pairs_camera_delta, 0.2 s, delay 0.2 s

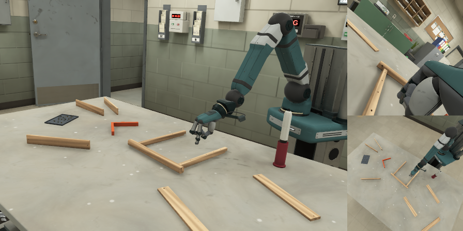R 91 99 1175, -37 93 9, -78 -25 -58, 0, tips 21 44 80, 18 48 125, 6 43 75. Base. Camera 501, 6 -95 -29

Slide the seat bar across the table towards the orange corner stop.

position x=+62 y=+4 z=-1 rotation rx=+0.2 ry=-3.7 rz=-1.5 thumb thumb_x=+0 thumb_y=+0 thumb_z=+1 index index_x=+0 index_y=+1 index_z=+0 middle middle_x=+0 middle_y=+0 middle_z=+0
